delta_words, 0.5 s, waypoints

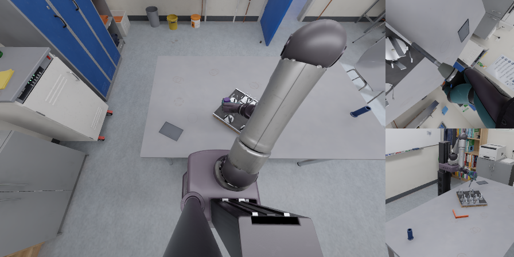R 201 637 477, -8 29 95, -89 40 -19, 0, tips 35 65 102, 20 38 66, 5 37 67, -9 33 63, -22 32 59. Base. Camera 839, 0 91 41, 100 0 0

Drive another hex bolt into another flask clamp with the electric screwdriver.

R right 128 up 32 near 36 tipaway 8 cw 17 tipleft 11t499501499i501505489m500508495r498509494l500508489 B500500500
